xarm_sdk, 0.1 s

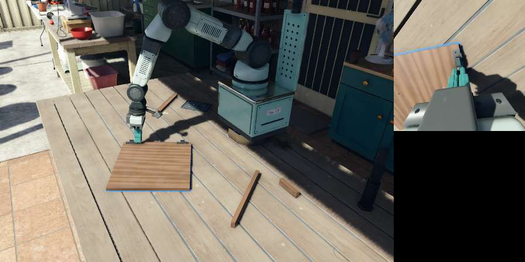R 474 -162 35, 7 -4 -100, -50 -87 0, 6. Camera 830 963 729, -43 -75 -49, -87 50 0
arm.set_servo_cartesian([473.7, -161.9, 34.8, -180.0, -4.5, -29.9])
arm.set_gripper_position(55)

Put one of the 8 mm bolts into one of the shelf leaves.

arm.set_servo_cartesian([473.7, -161.7, 33.3, -180.0, -4.5, -29.9])
arm.set_gripper_position(1)
